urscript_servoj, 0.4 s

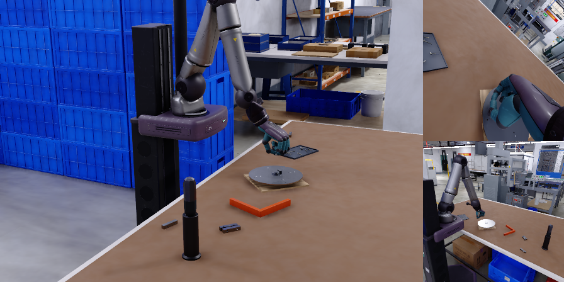R joints 10 25 -5 137 -54 -22 34, 409 -19 61, -4 4 -100, 98 17 -4, 0, tips 18 39 106, 19 52 108, 6 44 70, -10 41 62, -21 40 56. Torso joints 629. Base. Camera 1031 -1799 682, -42 86 -29, 90 44 -1
servoj([0.1661, 0.4299, -0.0882, 2.3881, -0.9396, -0.3820, 0.5969])
rq_move(255)
set_thumb([0.018, 0.039, 0.106])
set_index([0.019, 0.052, 0.108])
set_middle([0.006, 0.044, 0.070])
set_ring([-0.010, 0.041, 0.062])
set_little([-0.021, 0.040, 0.056])
set_torso([0.629])
set_base([0.000, 0.000, 0.0000])

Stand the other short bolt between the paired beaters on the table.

servoj([0.3456, 0.4612, -0.1496, 2.2948, -1.0392, -0.3407, 0.6775])
set_thumb([0.018, 0.041, 0.105])
set_index([0.019, 0.050, 0.107])
set_middle([0.006, 0.044, 0.069])
set_little([-0.021, 0.040, 0.057])
